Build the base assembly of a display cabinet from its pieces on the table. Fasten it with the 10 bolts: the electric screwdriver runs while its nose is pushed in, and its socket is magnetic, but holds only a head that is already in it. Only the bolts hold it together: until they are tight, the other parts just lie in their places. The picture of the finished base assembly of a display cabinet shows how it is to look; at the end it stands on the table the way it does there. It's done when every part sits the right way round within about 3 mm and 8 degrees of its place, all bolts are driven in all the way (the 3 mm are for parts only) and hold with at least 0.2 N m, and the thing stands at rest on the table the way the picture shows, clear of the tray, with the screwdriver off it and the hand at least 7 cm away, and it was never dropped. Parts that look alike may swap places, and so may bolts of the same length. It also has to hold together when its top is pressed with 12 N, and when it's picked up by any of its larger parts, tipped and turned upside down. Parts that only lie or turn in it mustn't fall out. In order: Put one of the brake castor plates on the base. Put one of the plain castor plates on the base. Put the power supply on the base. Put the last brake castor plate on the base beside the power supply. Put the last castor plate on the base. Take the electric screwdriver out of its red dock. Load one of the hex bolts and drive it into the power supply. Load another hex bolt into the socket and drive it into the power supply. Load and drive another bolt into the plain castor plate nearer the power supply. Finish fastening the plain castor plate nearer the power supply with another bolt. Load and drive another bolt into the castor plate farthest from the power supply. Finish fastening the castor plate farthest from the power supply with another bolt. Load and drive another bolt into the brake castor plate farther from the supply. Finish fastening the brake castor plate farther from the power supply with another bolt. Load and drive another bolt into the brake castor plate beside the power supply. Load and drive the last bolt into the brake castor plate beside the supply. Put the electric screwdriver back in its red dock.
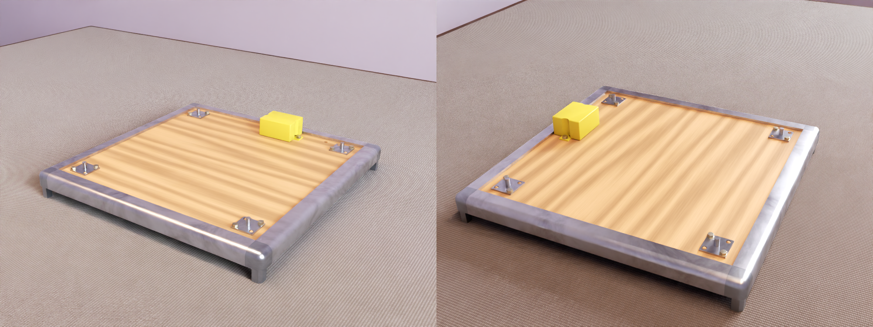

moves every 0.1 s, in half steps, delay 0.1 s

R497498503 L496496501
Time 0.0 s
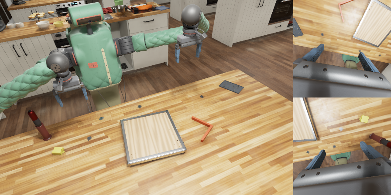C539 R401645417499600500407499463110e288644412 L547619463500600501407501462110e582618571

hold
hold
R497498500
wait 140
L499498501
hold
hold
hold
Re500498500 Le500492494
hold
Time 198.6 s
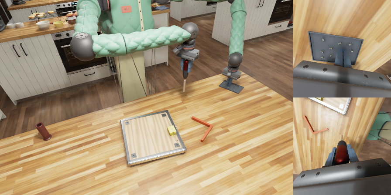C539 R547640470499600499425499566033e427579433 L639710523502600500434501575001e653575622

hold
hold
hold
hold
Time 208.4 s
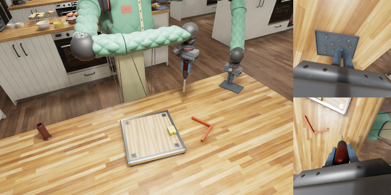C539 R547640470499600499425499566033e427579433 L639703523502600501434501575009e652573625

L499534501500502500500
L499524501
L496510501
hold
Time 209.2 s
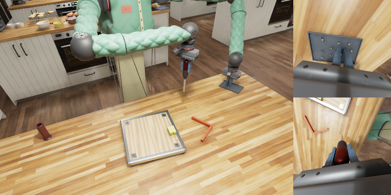C539 R547640470499600499425499566033e427579433 L639710523501600501435500576009e652575622

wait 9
L499498501
L499500501
L499500501
hold
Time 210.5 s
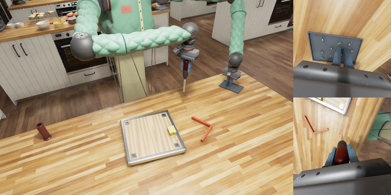C539 R547640470499600499425499566033e427579433 L639710523501600501435500576009e652575622

L499498501500500500497
hold
hold
L499498501499500499497
hold
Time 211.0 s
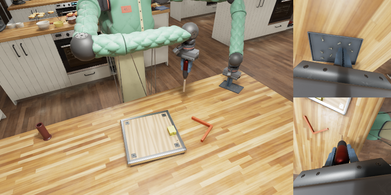C539 R547640470499600499425499566033e427579433 L639710523501600500435501576002e652575622

hold
L497498500500500500508
hold
hold
hold
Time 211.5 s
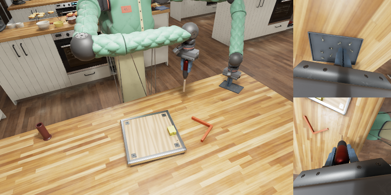C539 R547640470499600499425499566033e427579433 L639710523501600500435501576002e652575622

hold
hold
hold
hold
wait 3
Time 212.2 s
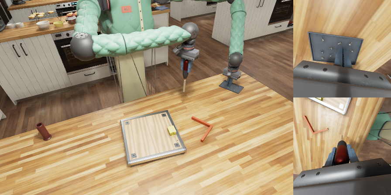C539 R547640470499600499425499566033e427579433 L639710523502600500435501576002e652575622

hold
hold
hold
hold
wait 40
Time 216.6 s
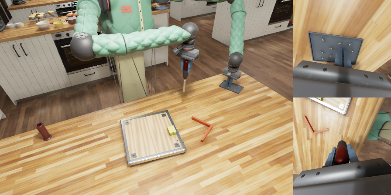C539 R547640470499600499425499566033e427579433 L639710523502600500435501576002e652575622

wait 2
L497498503500500500492
L497482503
L497458503e501488499
L485438493501498501500
L464434479503494503500
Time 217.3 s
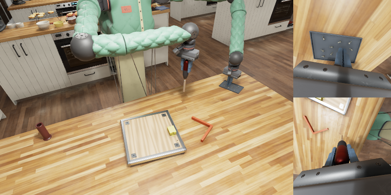C539 R547640470499600499425499566033e427579433 L639705523501600500435501576001e653573625

L444448468506484506500
L433466456508472511500
L427482453514460517500
L425488450519448523500e500516417
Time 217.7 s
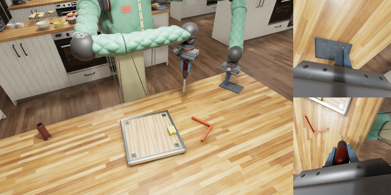C539 R547640470499600499425499567033e427579433 L627696516495600504424493565001e653573617

L420490452525442526500
L419490453528440526500
L416492453532440525500e491526409
L419490453535444522500
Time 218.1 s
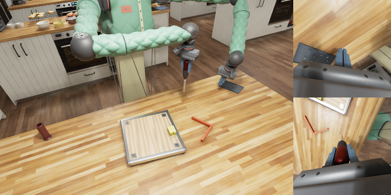C539 R547640470499600499425499566033e427579433 L611694505473595516408469525001e652577601

L419488450538446522500
L420492452539450521500e481534410
L422490453542452521500
L422488453546456519500
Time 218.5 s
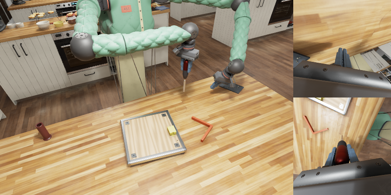C539 R547640470499600499425499566033e427579434 L594693494450583526413455478001e649582585

L420490454549458519500e470540407
L420490454551462518500
L422488456551468515500
L419486456555470514500e455546407
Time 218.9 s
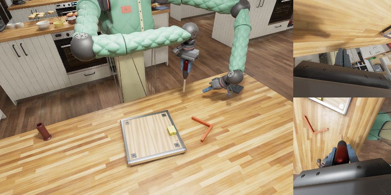C539 R547640470499600499425499566033e427579433 L578691484431563536432460438001e643590568

L420486454555474514500
L420486454556478515500
L420482463552484514500
L421478470542488509500e452564452
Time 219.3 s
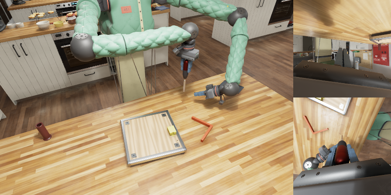C539 R547640470499600499425499566033e427579433 L562689474419539543448484416001e634598553

L430476487531492506500e464566479
L450478506520496503500e479556501
L473484512511498503500
L489490508
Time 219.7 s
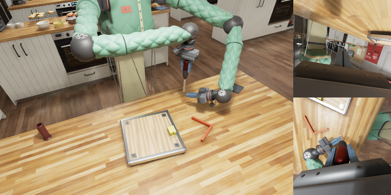C539 R547640470499600499425499566033e427579433 L549684472415526546452500412001e631607553

L496496501
hold
hold
hold
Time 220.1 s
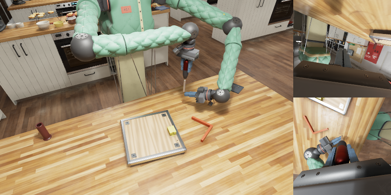C539 R547640470499600499425499566033e427579433 L549684473415525546452501412001e631607553

hold
hold
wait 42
R498498504
R505502511501500499500
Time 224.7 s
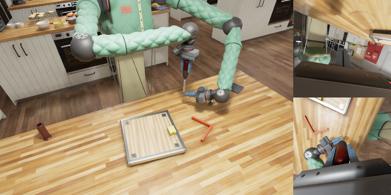C539 R547640470499600499425499566033e427579434 L549684473415525546452501412001e631607553

R510508516
R510510513
R505508509500500497500
hold
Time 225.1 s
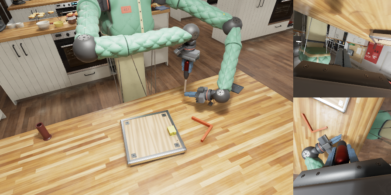C539 R549643472499600500425499567033e430581434 L549684473415525546452501412001e631607553

hold
hold
hold
R499496501 L499496501
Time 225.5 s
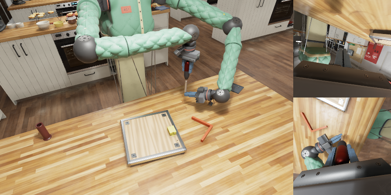C539 R549643473500600500425500567033e429581434 L549684473415525546452501412001e631607553

hold
hold
hold
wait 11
R496496501500498500500
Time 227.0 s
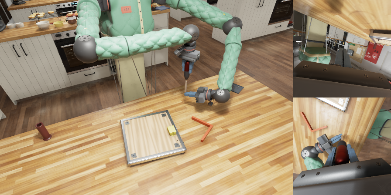C539 R550643473500600500425500567033e429581434 L549684473415525546452501412001e631607553

R496500501500486500500
R496502501500472500500
R497502500500464500500
R497500500500462500500
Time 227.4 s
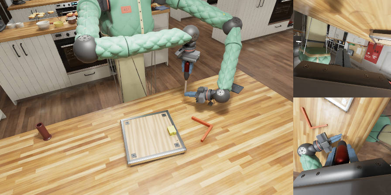C539 R549644472500600500415500553033e429581434 L549684473415525546452501412001e631607553

R499500501500460500500
R498498504500462500500
R498498504500462500500
R496498504500462500500
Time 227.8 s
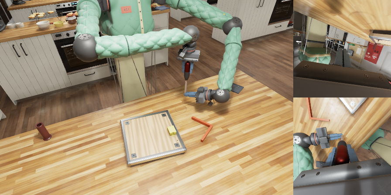C539 R550644473500600500404500527033e430579434 L549684473415525546452501412001e631607553

R494498503500460500500
R496496501500462500500
R496496498500462500500
R497498500500462500500
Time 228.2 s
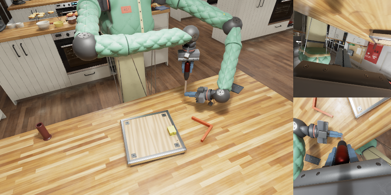C539 R549644473500600500400500498033e430578434 L549684473415525546452501412001e631607553

R497498500500462500500
R499496501500462500500
R499496501499462499500
R499496501499462499500
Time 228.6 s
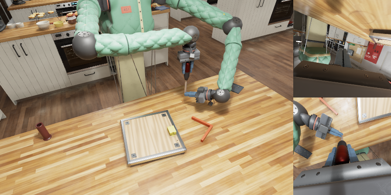C539 R549645472500600501405500470033e430577434 L549684473415525546452501412001e631607553

R499496501500462500500
R499496501500462500500
R497498503499462499500
R497498503499460499500
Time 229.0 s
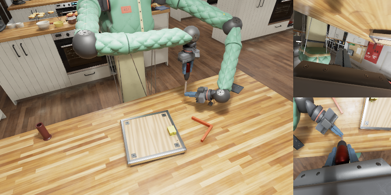C539 R549645473499600500417500445033e430575434 L549684473415525546452501412001e631607553

R499498501499462499500
R499496501500462500500
R497498500500462500500
R497498500499460499500
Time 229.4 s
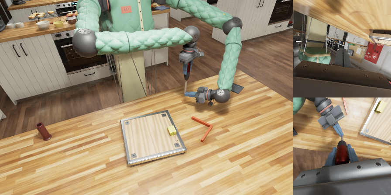C539 R550645473499600500436499424033e431574433 L549684473415525546452501412001e631607553

R497496503500462497500
R497496503499464499500
R499496501500476500500
R499498501500490500500
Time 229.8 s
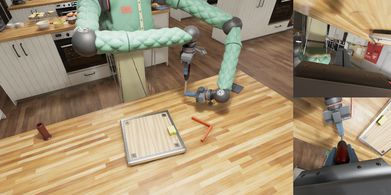C539 R549645473499600500456499410033e431573433 L549684473415525546452501412001e631607553

hold
hold
Re501520501
hold
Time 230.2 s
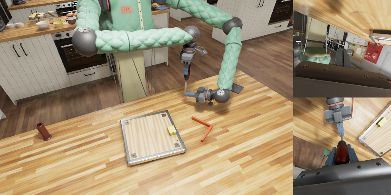C539 R549645473499600500457499410033e431574433 L549684473415525546452501412001e631607553

hold
hold
hold
hold
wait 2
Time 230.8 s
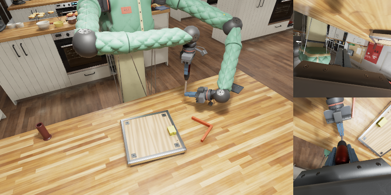C539 R549645473499600500456499410033e431574433 L549684473415525546452501412001e631608553

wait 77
L497496503500500500514
L497496503500500500510
hold
hold
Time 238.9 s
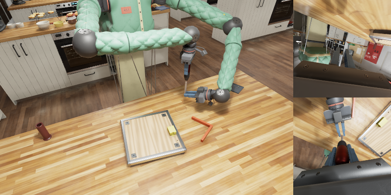C539 R550645473499600500456499410033e431575433 L549684473415525546452500412011e631608553

hold
hold
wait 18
R497488500 L510494493
R497478500 L530488485
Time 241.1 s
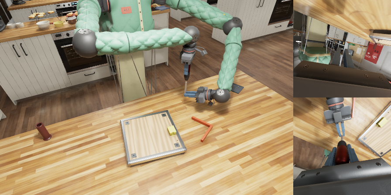C539 R550645473499600500456499410033e431574433 L549684473415525546452501412011e631608553

R491474481500502500500 L557486487497500497500
R480478456501506499500 L582488502494500494500e510484507
R472486433501518499500 L596494519486498488500
R466496419499530499500 L601502533478498480503
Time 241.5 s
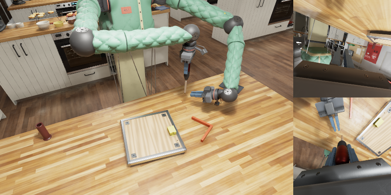C539 R547641466499600500453500411033e425572432 L563682471416529545453499412011e635603558

R464504410499538499500 L601508545470502471500e537458556
R464508410500540500500 L597510546467504465496
R462510409500542500500 L598512547464506462500
R462510409500542500500 L601518550463508461500e532458569
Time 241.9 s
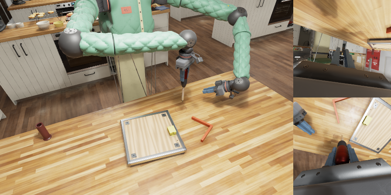C539 R540643447500600500431500428033e414573431 L584685480425555537451490414010e645593574

R461508410500542500500 L599518552464510462500
R461508410500542500500 L597512549467514462500
R462510406497544500500 L602512549467516460500e518466565
R465512406497544500500 L604510548467518460500
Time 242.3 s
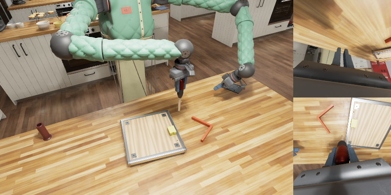C539 R533646428500600501412500452033e406575431 L606689490446581525440484422010e651584592

R467514407499540499500 L606512550470522460500
R467516410500532500500 L605512552473524460500e507478560
R472522430500520500500 L601512550475524460500
R483528459 L602512549478526460500
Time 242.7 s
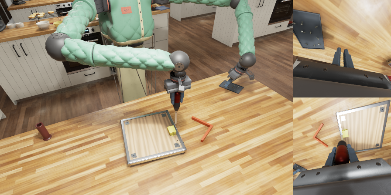C539 R526650408500600500403500477033e402577432 L629692501475596511424488436010e653577609

R490526484 L602514549482524464500
L597510546488518473500
L574520537492510483500
L542532524497506491500e500508489
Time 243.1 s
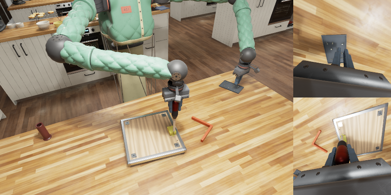C539 R525654405500600500402500479033e402579432 L650696510498600502414499449010e653575621

L515530510500502497500
R496496498
hold
hold
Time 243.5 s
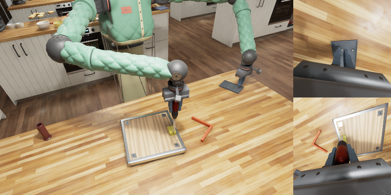C539 R525655404500600500402500479033e402579432 L654701512500600502413501450010e653576620

hold
L497496503
hold
hold
